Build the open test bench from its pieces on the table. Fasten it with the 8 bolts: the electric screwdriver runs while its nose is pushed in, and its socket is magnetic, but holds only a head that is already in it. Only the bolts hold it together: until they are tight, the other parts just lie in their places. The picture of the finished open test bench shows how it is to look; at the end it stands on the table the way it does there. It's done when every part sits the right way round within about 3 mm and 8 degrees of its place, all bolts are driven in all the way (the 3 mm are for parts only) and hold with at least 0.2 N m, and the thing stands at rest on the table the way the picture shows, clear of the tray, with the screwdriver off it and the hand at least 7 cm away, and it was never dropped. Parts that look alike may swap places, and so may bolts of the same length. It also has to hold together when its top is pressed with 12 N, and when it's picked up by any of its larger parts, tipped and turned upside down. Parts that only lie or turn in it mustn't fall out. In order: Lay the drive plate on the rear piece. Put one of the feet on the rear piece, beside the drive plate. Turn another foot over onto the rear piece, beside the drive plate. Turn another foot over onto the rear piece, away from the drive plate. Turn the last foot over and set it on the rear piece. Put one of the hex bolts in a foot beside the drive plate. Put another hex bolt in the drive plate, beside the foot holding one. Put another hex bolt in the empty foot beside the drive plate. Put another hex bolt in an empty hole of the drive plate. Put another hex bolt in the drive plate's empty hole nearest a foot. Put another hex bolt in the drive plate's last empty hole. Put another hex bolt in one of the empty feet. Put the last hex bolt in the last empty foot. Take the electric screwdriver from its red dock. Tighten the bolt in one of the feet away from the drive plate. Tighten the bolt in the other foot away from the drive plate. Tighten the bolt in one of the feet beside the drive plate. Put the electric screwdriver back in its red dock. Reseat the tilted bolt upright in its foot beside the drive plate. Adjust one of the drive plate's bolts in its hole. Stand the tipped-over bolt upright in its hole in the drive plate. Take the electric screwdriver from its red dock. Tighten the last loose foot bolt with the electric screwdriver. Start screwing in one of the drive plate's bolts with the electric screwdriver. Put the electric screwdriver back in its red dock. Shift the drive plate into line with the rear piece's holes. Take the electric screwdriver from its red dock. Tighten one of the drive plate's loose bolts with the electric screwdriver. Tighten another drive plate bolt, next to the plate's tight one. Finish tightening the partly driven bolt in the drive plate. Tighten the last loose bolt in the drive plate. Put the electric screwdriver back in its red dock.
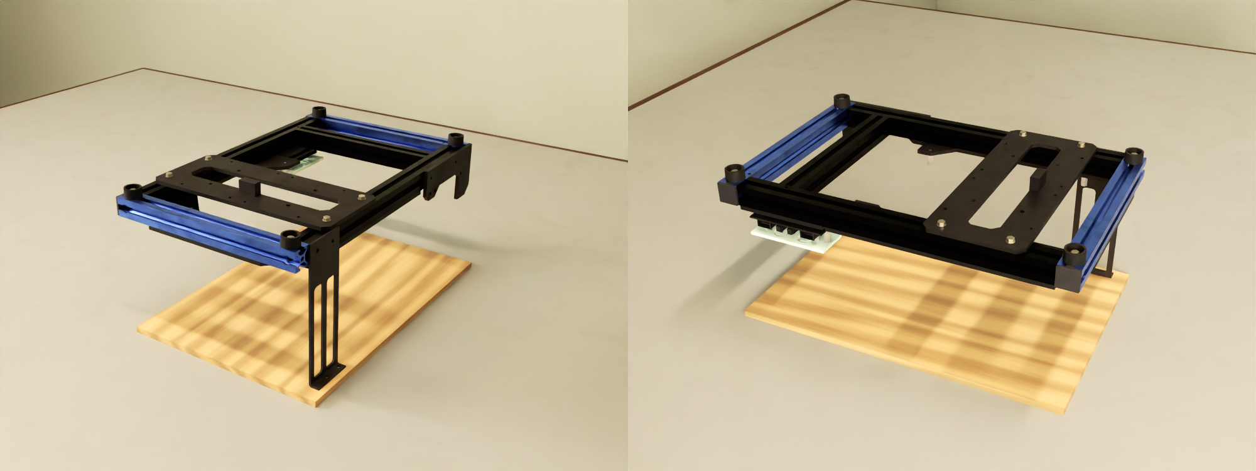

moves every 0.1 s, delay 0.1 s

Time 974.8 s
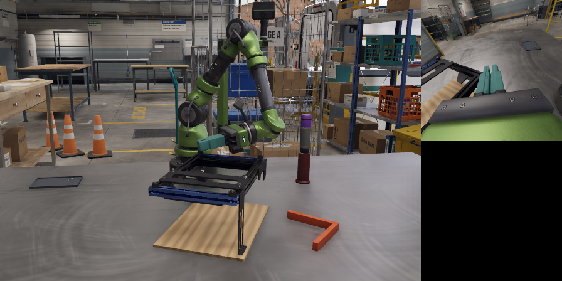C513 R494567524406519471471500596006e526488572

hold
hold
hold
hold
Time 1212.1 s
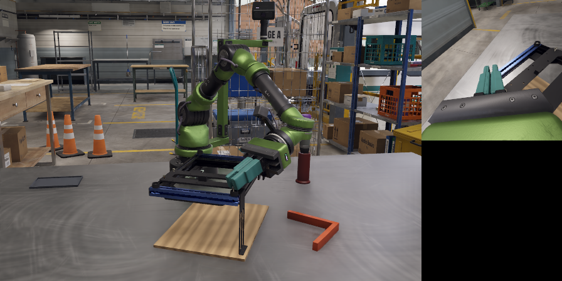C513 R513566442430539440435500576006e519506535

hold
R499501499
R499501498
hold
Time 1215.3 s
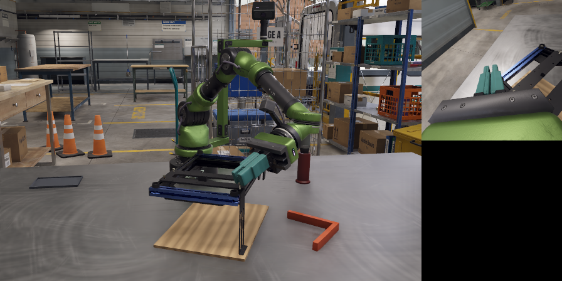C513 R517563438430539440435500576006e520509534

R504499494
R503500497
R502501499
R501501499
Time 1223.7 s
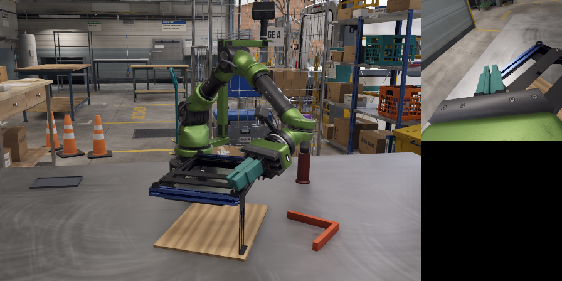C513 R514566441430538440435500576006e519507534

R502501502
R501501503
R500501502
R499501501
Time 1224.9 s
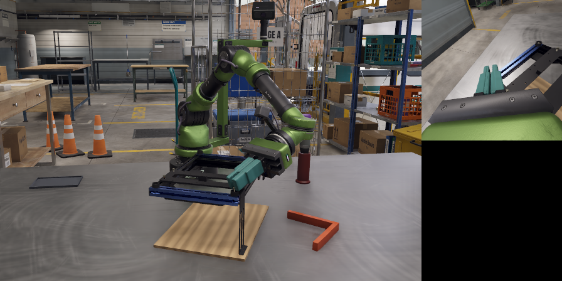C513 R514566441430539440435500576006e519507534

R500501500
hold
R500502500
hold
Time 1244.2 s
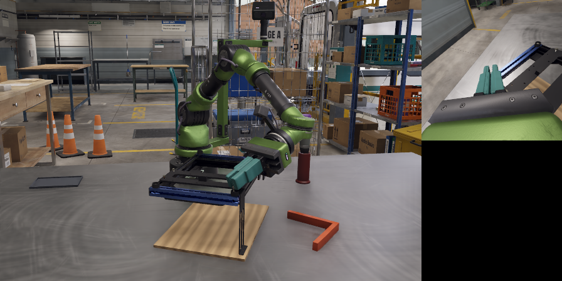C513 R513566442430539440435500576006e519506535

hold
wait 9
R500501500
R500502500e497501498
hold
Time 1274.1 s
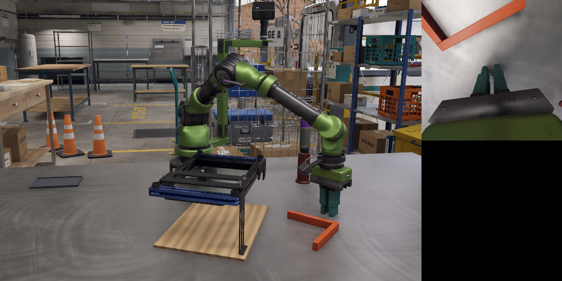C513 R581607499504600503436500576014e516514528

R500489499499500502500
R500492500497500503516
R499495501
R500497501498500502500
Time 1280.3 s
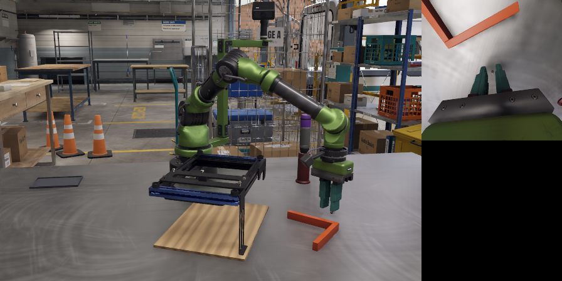C513 R581603499500600500436500577013e518512530

R500505501500503500500
R499506501500503500500
R499506500500502500500
R500505500
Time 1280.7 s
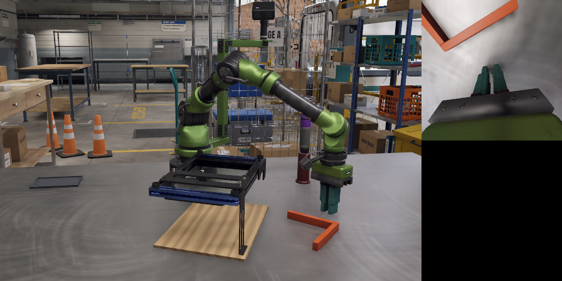C513 R581606499500600500439500579013e518513530

R500504500500501500500
R500503500
R500502500
R500502500
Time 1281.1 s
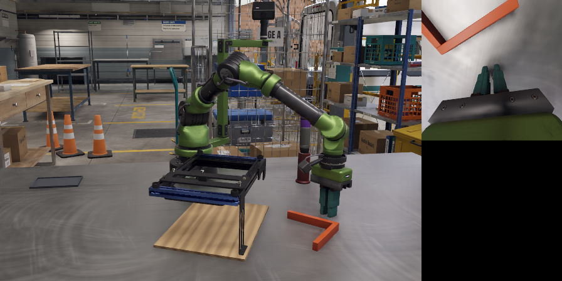C513 R581607499500600500441500580013e519514529

R500502500500500500487
hold
hold
hold
hold
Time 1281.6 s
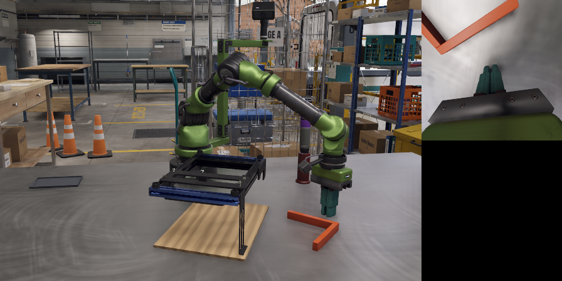C513 R581607499500600500440500580006e519514529

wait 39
R500499499
R500493499
R496487495498500502500
R489483487496499505500
R481483479494499509500
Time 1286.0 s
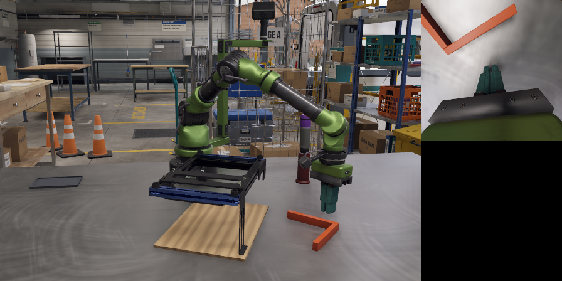C513 R579604497498600498440500580006e519512530

R474486472491499512500
R470487468490499513500
R470485468490499514500
R470485469490500515500e505501502
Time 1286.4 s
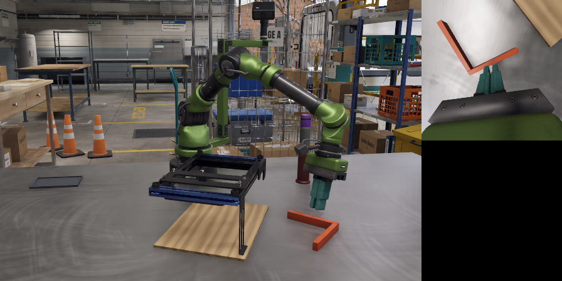C513 R568597485480597484439500579006e520510533

R471485469490500514500
R470485469490500514500
R470484469490500515500
R470483470490501515500
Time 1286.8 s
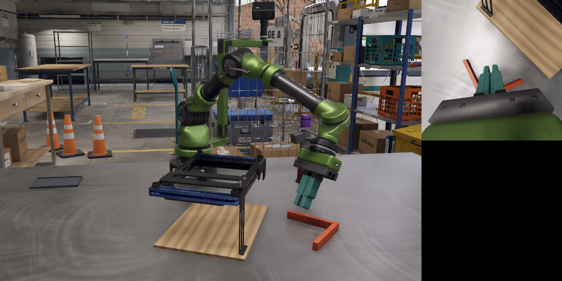C513 R554590471460587470439499579006e522510534

R470482471491501514500
R472481473491501514500
R472480473490502515500
R474479474490502515500
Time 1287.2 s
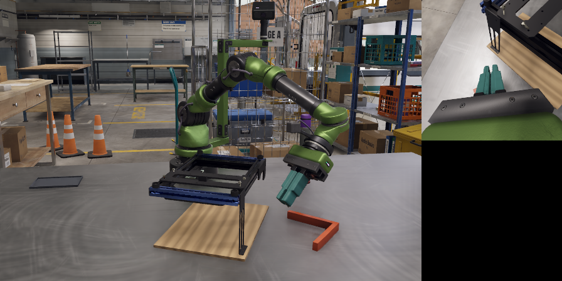C513 R542582458442571460441497581006e525512534

R475477474490502514500
R476478475490502514500
R476478476490502514500
R476478477490502514500
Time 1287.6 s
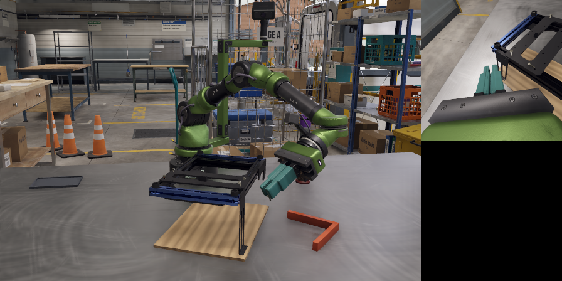C513 R530572446427550453444497583006e529517533

R477478479490503514500e501515492
R479480481491503513500
R482484484492502510500
R487491489494501508500
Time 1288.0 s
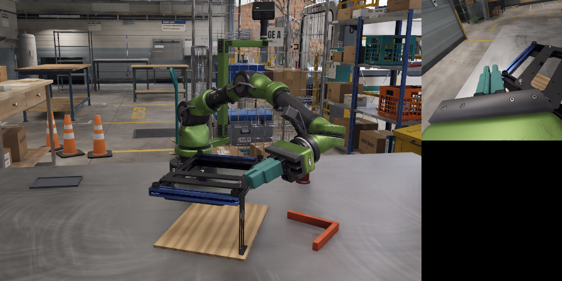C513 R521563437418527450448499586006e530524530

R491499492496501505500
R495504495498501503500
R498506498499500501500
R500504500
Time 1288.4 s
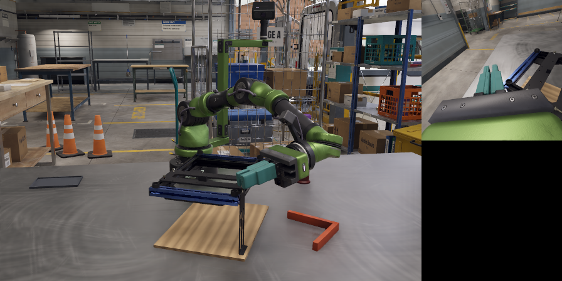C513 R517562434415519450449500586006e530529528

hold
hold
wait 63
R500501501
R499501502
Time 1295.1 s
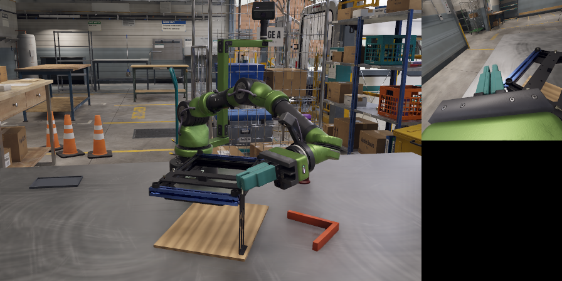C513 R517563434415519450449500586006e530529528

R499500504
R498500506
R497500507
R496500508
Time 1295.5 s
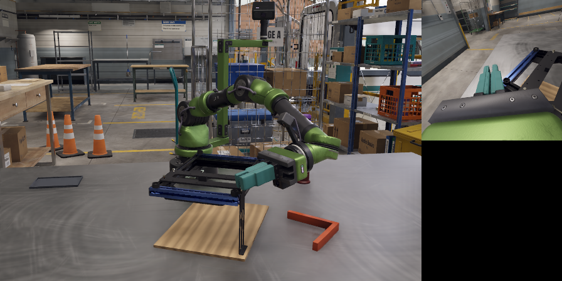C513 R517563436416519450449500586006e530527529

R496500509
R496501509
R496501509
R497502509
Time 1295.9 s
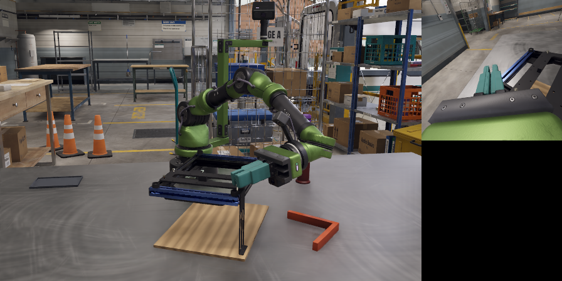C513 R515564440416519450449500586006e530522531

R498503506
R499503502
R500503500
R500503500
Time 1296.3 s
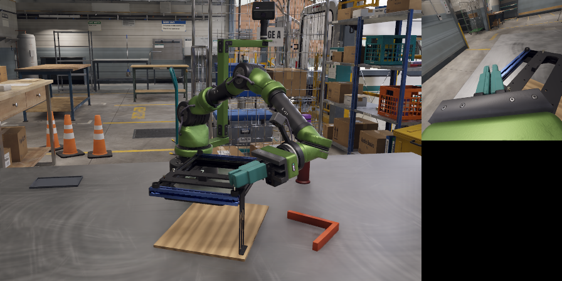C513 R514565442416519450449500586006e529520533

hold
hold
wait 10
R500501500
R499502500
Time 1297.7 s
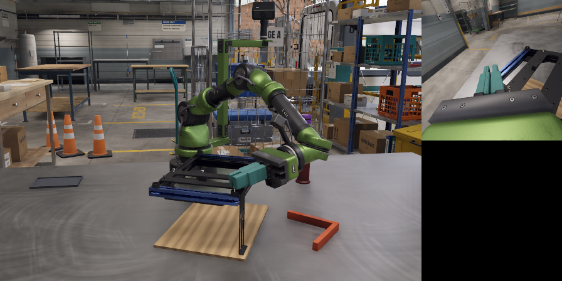C513 R514565442416519450449500586006e530520532

hold
R500502500
hold
R501503500
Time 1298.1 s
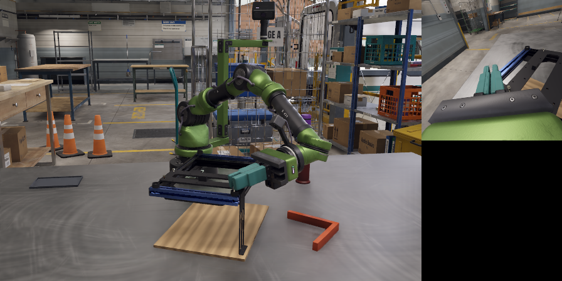C513 R514566442415519450449500586006e530520532

R500503500
hold
hold
hold
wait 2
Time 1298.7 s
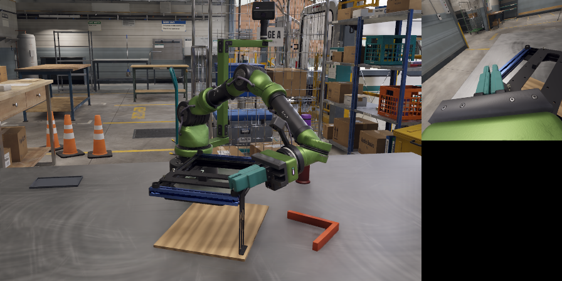C513 R514567442416519450449500586006e530521532

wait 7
R499500499
hold
R499500499
R499500498
R499500498
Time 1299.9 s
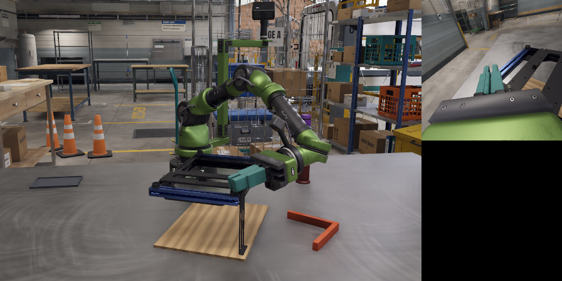C513 R513567442416519450449500586006e530521532

hold
hold
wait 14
R500500499
hold
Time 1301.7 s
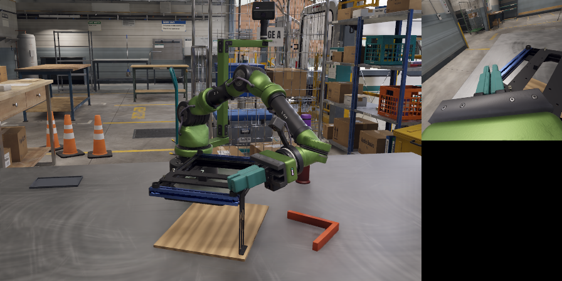C513 R513567441416519450449500586006e529521532

hold
hold
hold
hold
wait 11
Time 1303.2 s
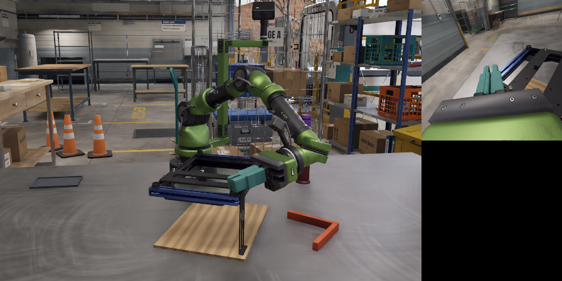C513 R513567441416519450449500586006e529521532

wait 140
R500500500500500500514
R500500500500500500509
hold
hold
hold
hold
R500498500
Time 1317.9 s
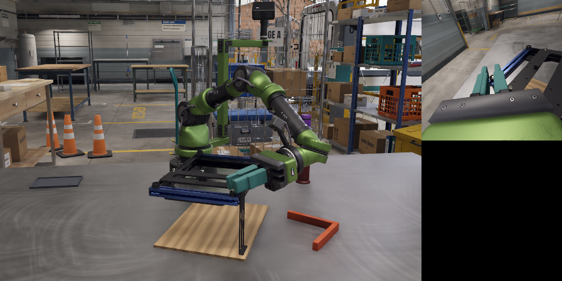C513 R513567441416519450449500586015e529521532

R500494501
R500490501501500499500
R501489503503501496500
R502491506504501493511
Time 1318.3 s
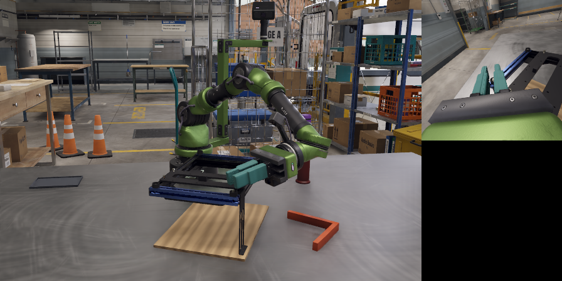C513 R513564442416521450449500586015e529519532

R503496509506500490500
R503500512507500489500
R504503514507500488500
R504503513507499488500
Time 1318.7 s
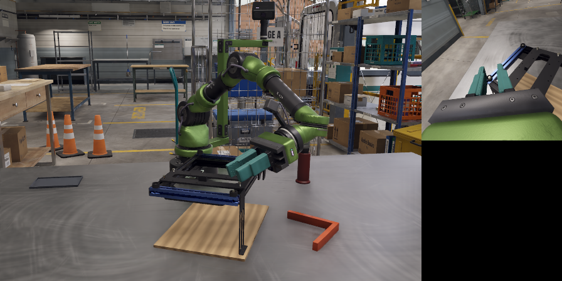C513 R515562446420538453450500586026e525512535

R503502511506499489500
R503501509505499491500e486487503
R502501507503499494500
R500501504502500496500
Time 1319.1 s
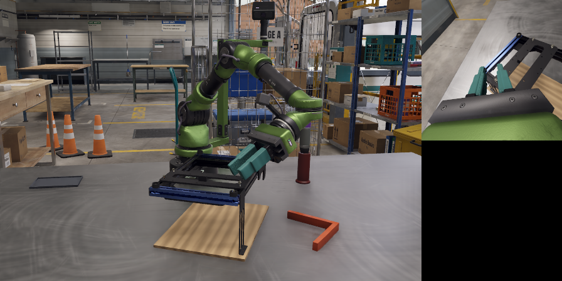C513 R516563451428553456448500585026e519505537

R501502502
R501503501501500499500
hold
hold
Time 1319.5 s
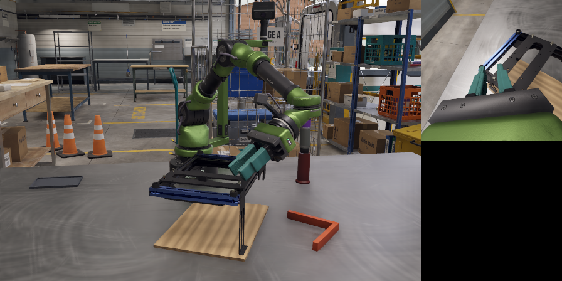C513 R516564452429556457448500585026e518503537

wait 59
R500500500500500500487
R500501500
R500502500
R500503500
R500503500
R500504500
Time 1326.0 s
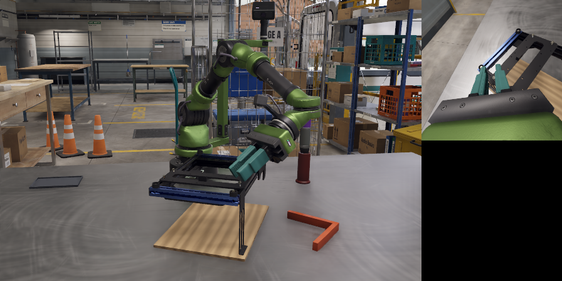C513 R516565452429556457448500585013e518504537

R500505500
R500505501
R500504501
R500502500
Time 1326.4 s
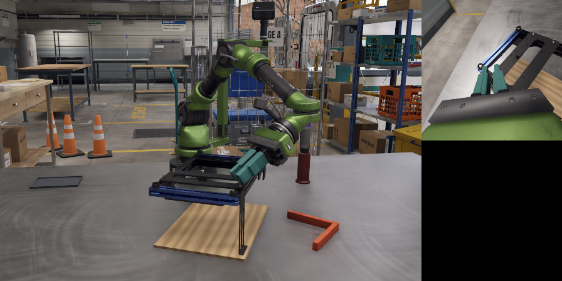C513 R516567452429556457448500585013e518504537

R500501499
R500501500
hold
R500500500
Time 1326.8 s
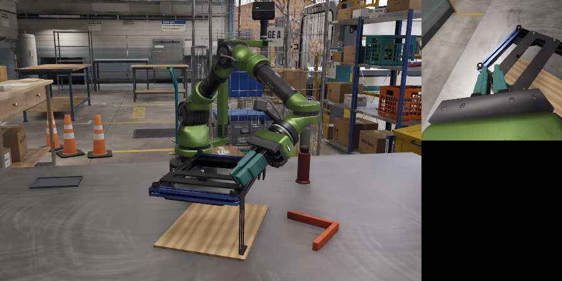C513 R516568452429556457448500585013e518504537

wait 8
R500500500500500500487
hold
hold
hold
hold
hold
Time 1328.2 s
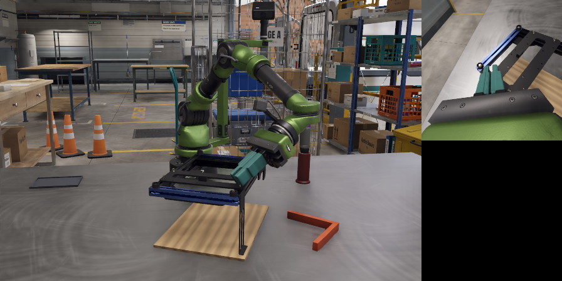C513 R516568452429556457448500585006e518504537

hold
hold
hold
hold
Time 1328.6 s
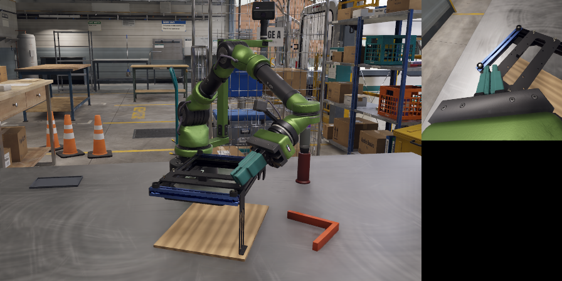C513 R516568452429556457448500585005e518504537

hold
hold
hold
hold
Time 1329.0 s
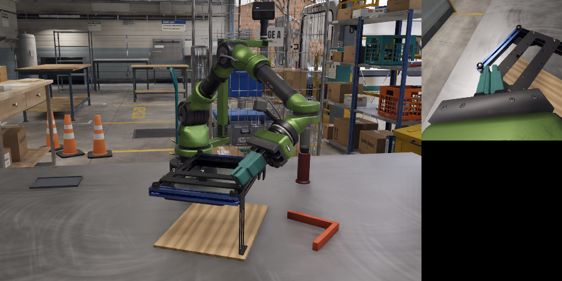C513 R516568452429556457448500585005e518504537

hold
hold
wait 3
R500500500499500501500
R500500500497500503500
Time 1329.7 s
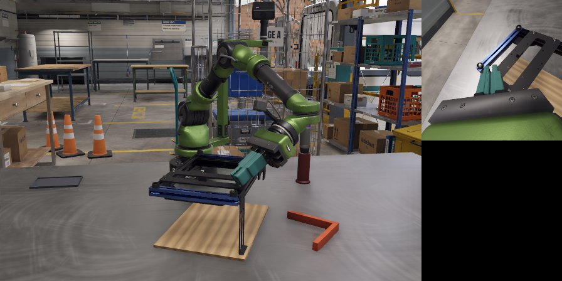C513 R516568452429556457448500585005e518504537

R501500501496500505500
R501499502496500507500
R501499501495500508500
R501500500494500508500
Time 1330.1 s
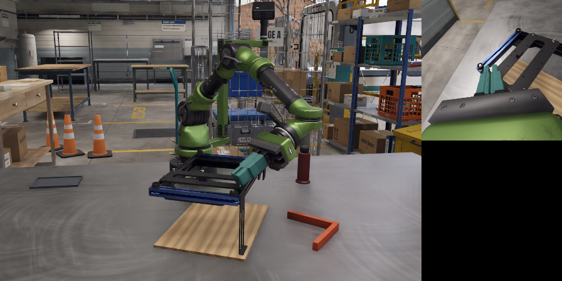C513 R517567452426548454448501585005e521506537

R501500501494500508500
R501499502495500508500
R501499501496500507500
R501499501496500505500
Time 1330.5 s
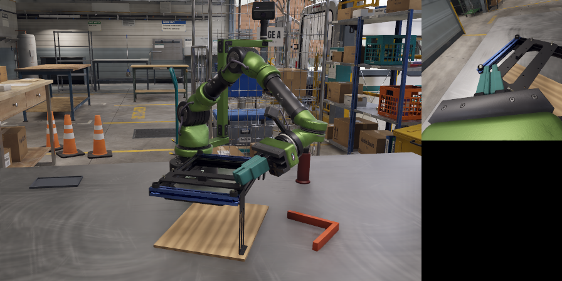C513 R517567453421535450447502585005e526509538

R501499500497500503500
R500501500499500502500
R500501500
hold
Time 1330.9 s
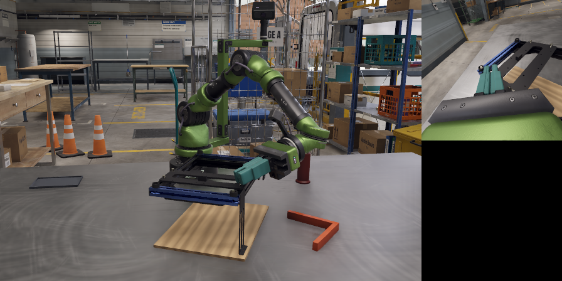C513 R517567453419528449447502585005e528510538

hold
hold
hold
hold
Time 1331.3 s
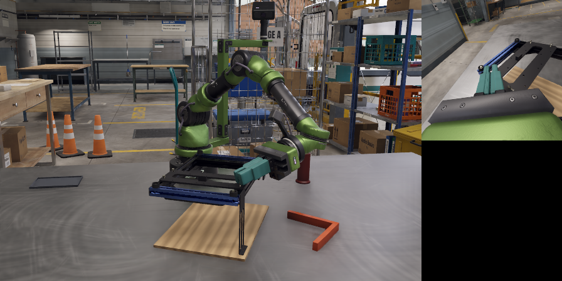C513 R517567453419528449447502585005e528511538

hold
hold
hold
hold
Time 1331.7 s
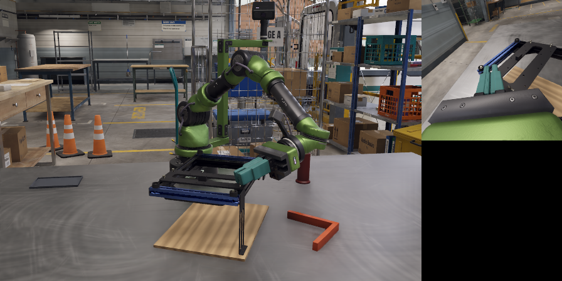C513 R517567453419528449447502585005e528511538

hold
hold
R499500499
R499500498
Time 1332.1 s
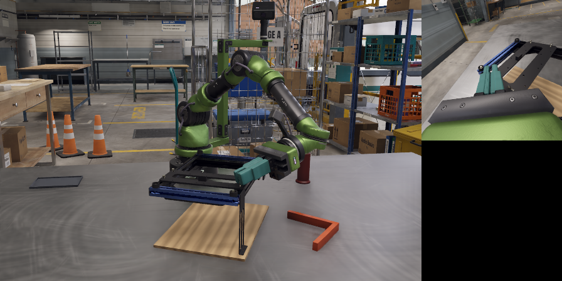C513 R517567453419528449447502585005e528511538

R500500498
hold
R500501499
hold
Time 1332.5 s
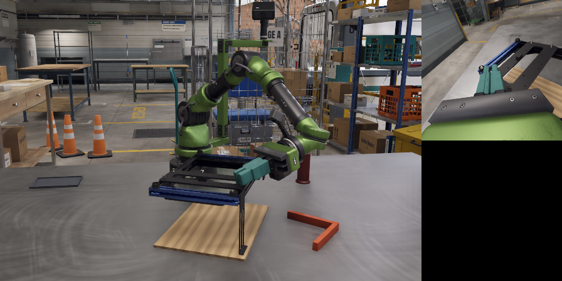C513 R517567452419528449447502585005e528511538

hold
hold
hold
hold
